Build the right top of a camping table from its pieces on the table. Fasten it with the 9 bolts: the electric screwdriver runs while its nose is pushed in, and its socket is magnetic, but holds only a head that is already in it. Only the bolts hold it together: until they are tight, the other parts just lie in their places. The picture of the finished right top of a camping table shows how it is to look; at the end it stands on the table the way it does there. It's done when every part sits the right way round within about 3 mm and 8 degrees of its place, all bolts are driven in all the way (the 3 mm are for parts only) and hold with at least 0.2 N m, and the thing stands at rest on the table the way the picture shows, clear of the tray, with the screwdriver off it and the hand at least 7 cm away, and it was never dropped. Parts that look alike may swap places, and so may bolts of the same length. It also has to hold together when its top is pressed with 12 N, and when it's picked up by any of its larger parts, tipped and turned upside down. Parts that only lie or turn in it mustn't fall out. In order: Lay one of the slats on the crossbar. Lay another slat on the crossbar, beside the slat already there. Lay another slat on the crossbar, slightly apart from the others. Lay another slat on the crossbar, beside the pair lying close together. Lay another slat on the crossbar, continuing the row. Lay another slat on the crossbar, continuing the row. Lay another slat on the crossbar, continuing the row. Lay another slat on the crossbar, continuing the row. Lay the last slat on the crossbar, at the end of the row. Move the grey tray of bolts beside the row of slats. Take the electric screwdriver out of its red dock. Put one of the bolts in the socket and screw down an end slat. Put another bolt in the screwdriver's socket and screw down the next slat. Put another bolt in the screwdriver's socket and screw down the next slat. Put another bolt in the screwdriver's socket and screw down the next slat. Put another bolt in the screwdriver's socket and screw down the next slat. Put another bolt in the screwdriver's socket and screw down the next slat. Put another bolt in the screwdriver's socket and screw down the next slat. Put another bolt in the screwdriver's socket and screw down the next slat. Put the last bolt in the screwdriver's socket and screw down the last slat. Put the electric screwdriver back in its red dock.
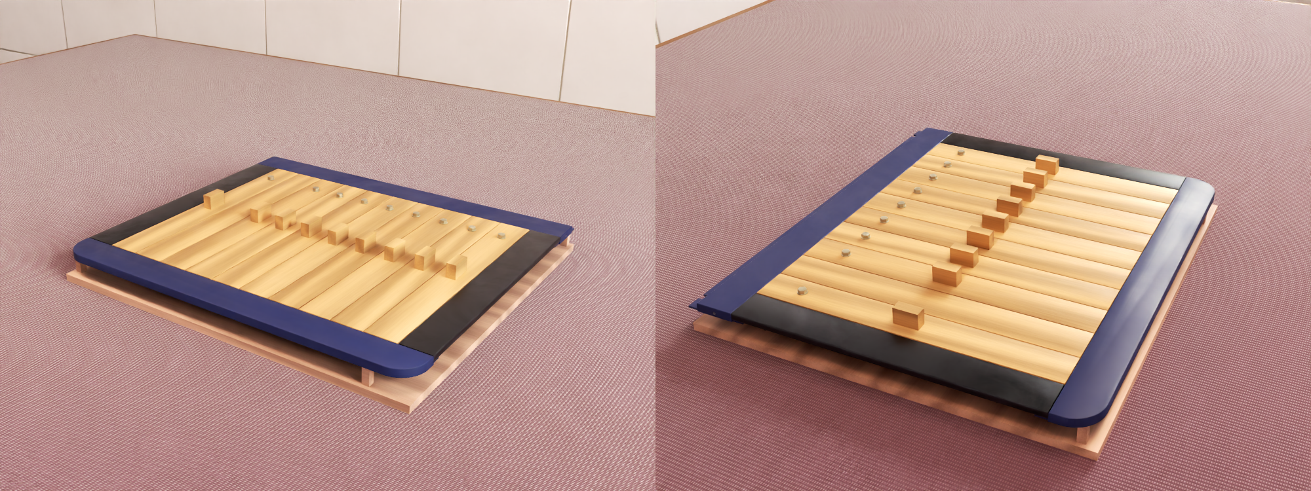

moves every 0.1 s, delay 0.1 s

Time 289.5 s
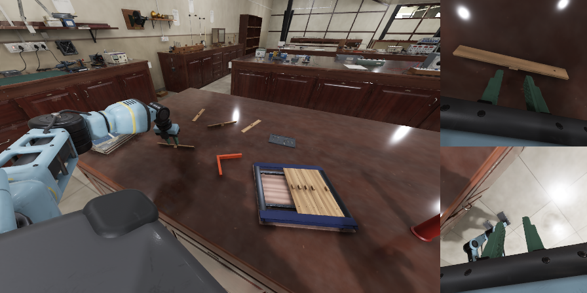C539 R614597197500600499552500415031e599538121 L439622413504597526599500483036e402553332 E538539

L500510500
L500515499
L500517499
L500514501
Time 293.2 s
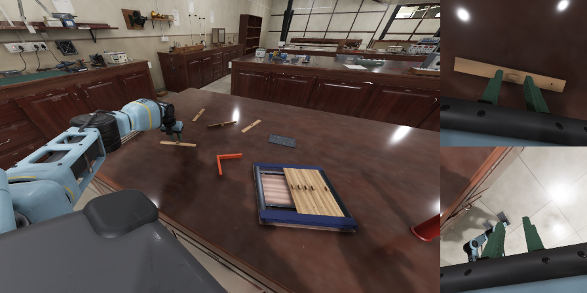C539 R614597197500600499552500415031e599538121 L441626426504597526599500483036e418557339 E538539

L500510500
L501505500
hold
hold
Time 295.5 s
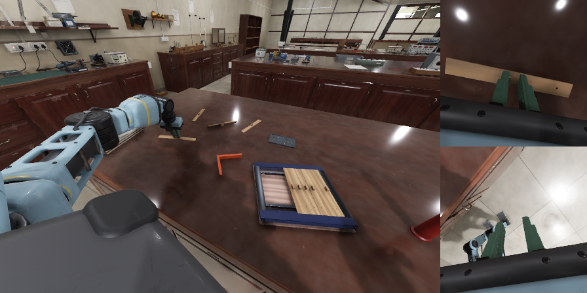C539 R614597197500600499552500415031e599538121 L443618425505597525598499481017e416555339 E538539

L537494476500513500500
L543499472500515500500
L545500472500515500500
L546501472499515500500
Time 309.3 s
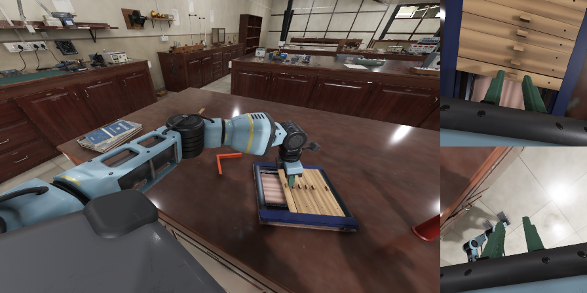C539 R614596196500600499552500415031e599537121 L569616343526597497490500400031e479555334 E538539

hold
hold
hold
B500501499
B498505496
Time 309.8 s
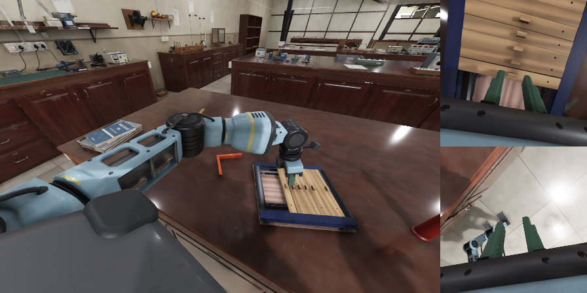C539 R614596196500600499552500415031e599538121 L570615343526597497490500400031e479555334 E538539

B497512491
B495518486
B493524481
B492529478
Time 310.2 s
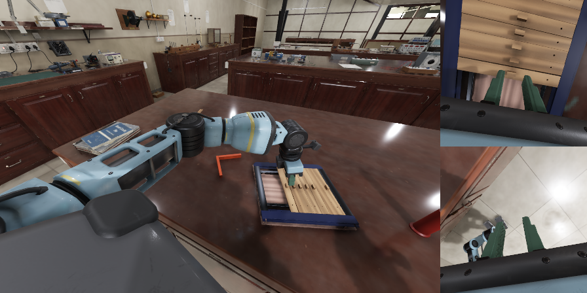C539 R614597196499600499552500415031e600538122 L570615343526597497490500400031e480555334 E538539

B492532475
B491533474
B491534473
B491534473
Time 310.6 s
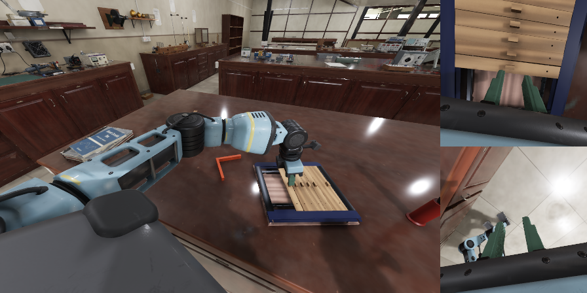C539 R614596196500600499552500415031e601537122 L570615343526597497490500400031e480555334 E538539

B492533474
B492530476
B493525480
B494520484
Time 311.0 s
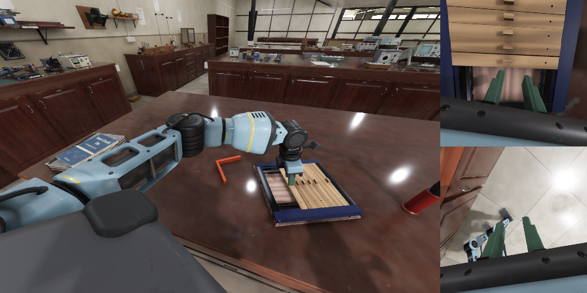C539 R614596196500600499552500415031e601537121 L570615343526597497490500400031e480555334 E538539

B496515488
B498509493
B499504497
B497505496
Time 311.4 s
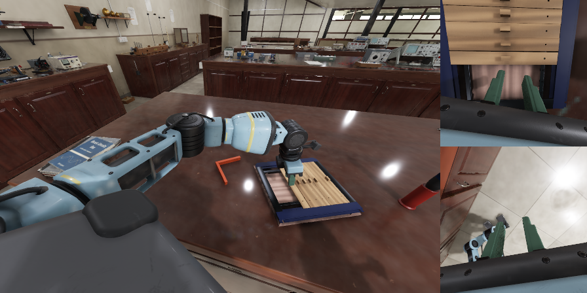C539 R614596196500600499552500415031e599538121 L570615343526597497490500400031e480555334 E538539

B494511490
B490518484
B487524479
B484529475
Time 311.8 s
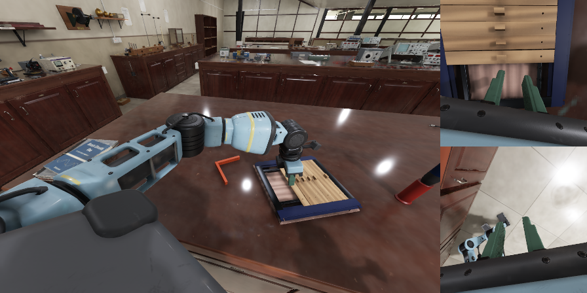C539 R614597197499600499552500415031e601538122 L569615343526597497490500400031e480555334 E538539

B483533473
B483534471
B482534471
B483533472
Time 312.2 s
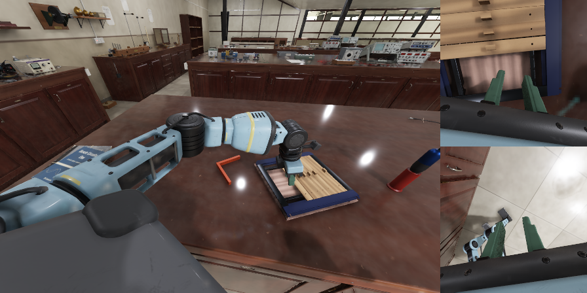C539 R614596196500600499552500415031e602538122 L570615343526597497490500400031e480555334 E538539

B484530474
B486526477
B489521481
B492516486
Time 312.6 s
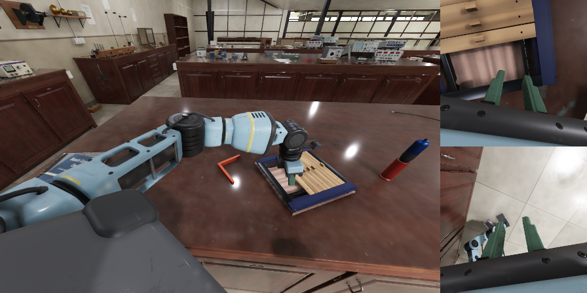C539 R614596196500600499552500415031e601538122 L570615343526597497490500400031e480555334 E538539

B495509492
B497504497
B495505495
B490512488
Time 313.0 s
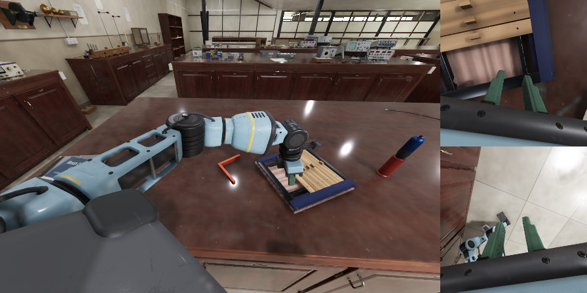C539 R614597196500600499552500415031e599537121 L570615343526597497490500400031e479555334 E538539

B484520480
B478526474
B474531469
B472534467
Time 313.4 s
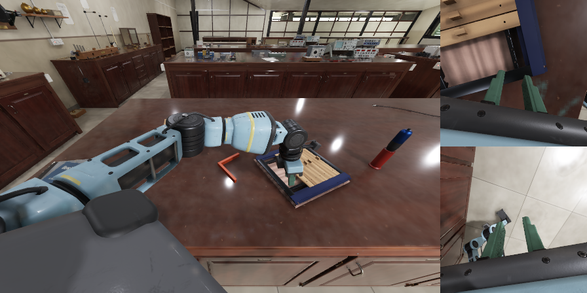C539 R614597196499600499552500415031e602538123 L569615343526597497490500400031e480555334 E538539

B472534467
B473532468
B476529470
B479525475
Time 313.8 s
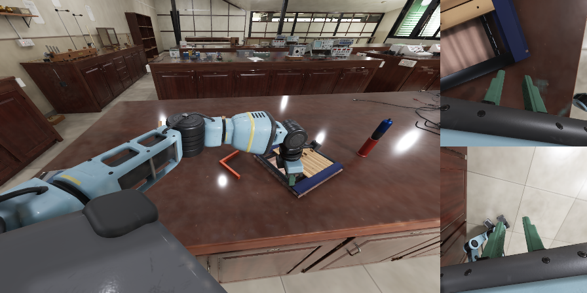C539 R614596196500600499552500415031e602538123 L570615343526597497490500400031e480555334 E538539

B484519481
B490512488
B496505494
B494505494
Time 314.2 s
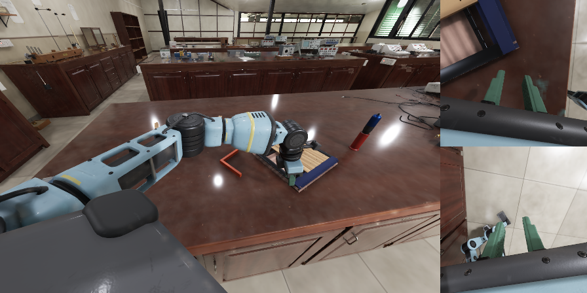C539 R614596196500600499552500415031e600538121 L570615343526597497490500401031e480555334 E538539

B485511486
B474520475
B466527467
B461531462
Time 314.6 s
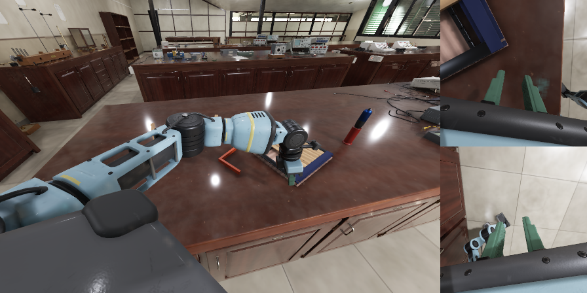C539 R614597197499600499552500415031e602538124 L569615343526597497490500400031e480555335 E538539

B458533459
B460531461
B465528465
B472522473
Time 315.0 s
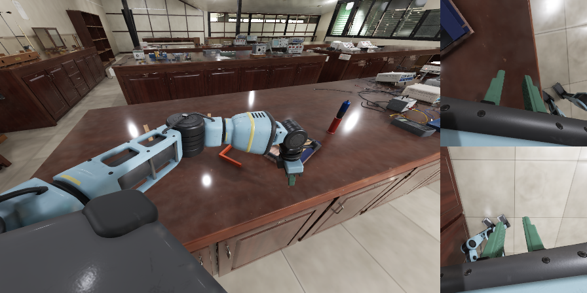C539 R614596197500600500552500415031e603538124 L570615343526597497490500400031e481555335 E538539

B482514482
B492506492
hold
hold
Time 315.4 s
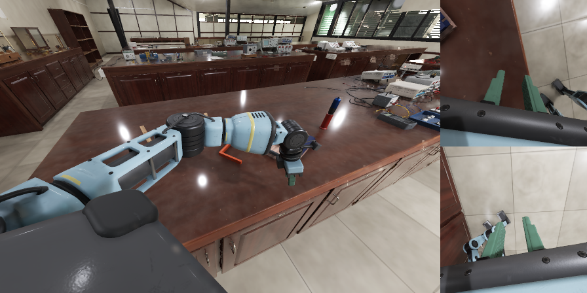C539 R614596196500600500552500415031e599538121 L570615343526597497490500400031e480555335 E538539

hold
hold
hold
hold
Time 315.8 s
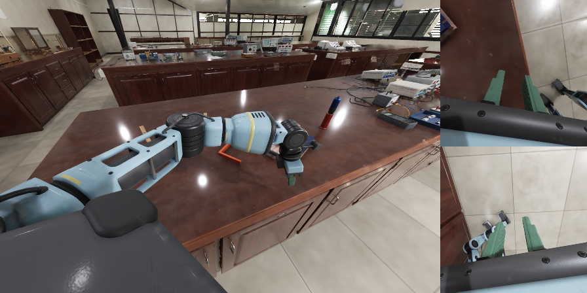C539 R614596196500600499552500415031e599538121 L570615343526597497490500400031e479555334 E538539

hold
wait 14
L498500501
L491500505501501501500
L481500510502503502500
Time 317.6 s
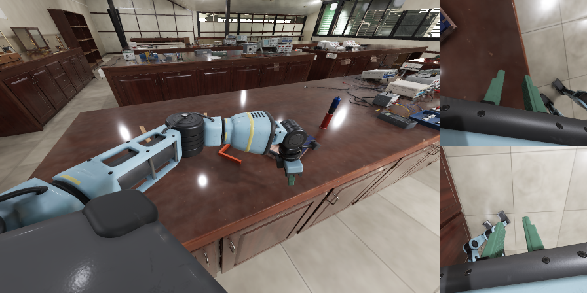C539 R614596196500600499552500415031e599538121 L569615344526597497490500401031e479555335 E538539

L469500516504504503500
L459500521505505504511
L453501524505506505500e463493512
L451502525506506505500
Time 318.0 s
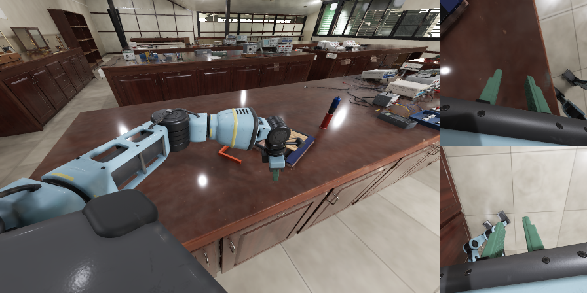C539 R614596196500600499552500415031e599538121 L554615351521598502483506402042e469554339 E538539

L451501524506506505500
L452500523505507505500
L452501524505507506500e465493504
L452501525505506506500
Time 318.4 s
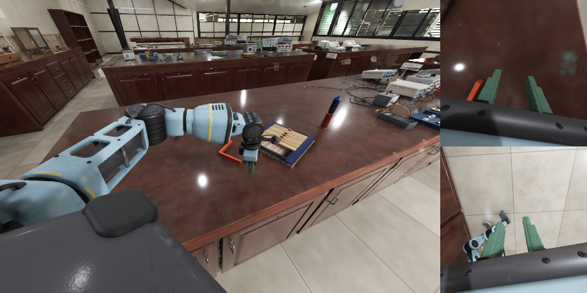C539 R614596196500600499552500415031e599537121 L533615362514599509473513405042e452551343 E538539

L453500524505506506500
L452500524504506506500
L451501525504506506500e467495497
L451501525505506506500
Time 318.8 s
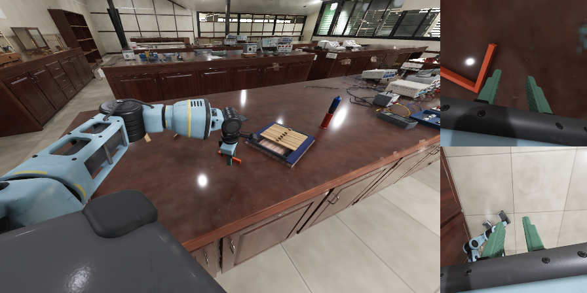C539 R614596196500600499552500415031e599537121 L512615373507599515463517409042e437549343 E538539

L452501524505506506500
L452501524504506506500
L452501524504506506500e474496493
L453500524504506506500
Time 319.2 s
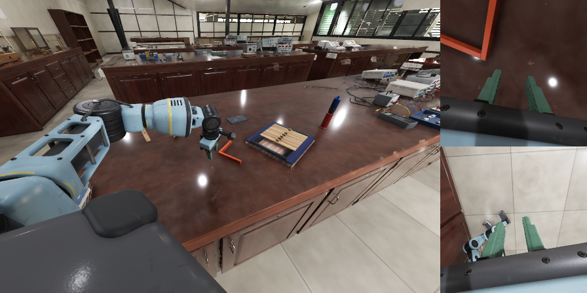C539 R614596196500600499552500415031e599538121 L491616384500598521453519414042e423548341 E538539

L456500523504506506500
L455502521504506507500
L454500523504506507500
L453500524503506507500
